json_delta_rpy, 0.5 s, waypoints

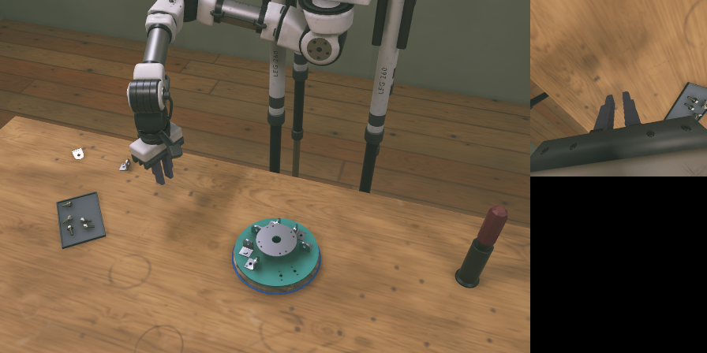R 643 -267 85, 0 0 -100, 94 -35 0, 16. Base. Camera 1332 214 869, -68 -23 -70, -31 95 -1

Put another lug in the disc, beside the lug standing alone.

{"arm": {"position": {"x": -55.2, "y": -108.6, "z": -5.1}, "rotation": {"roll": 0.1, "pitch": 0.1, "yaw": -42.4}}}
